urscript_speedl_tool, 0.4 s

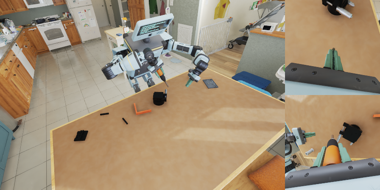R 86 576 942, 41 90 10, -82 42 -39, 36. L 322 754 1014, -54 83 -13, -19 3 98, 3. Base. Camera 1617, -7 63 77, 99 11 0

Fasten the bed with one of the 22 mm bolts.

speedl(in_tool([0.000, 0.000, 0.000, 0.00, 0.00, 0.00]), a=5) # right
rq_move(195) # right
speedl(in_tool([0.212, -0.020, 0.095, 0.01, 0.54, -0.08]), a=5) # left
rq_move(254) # left
set_base([0.000, 0.000, 0.000])
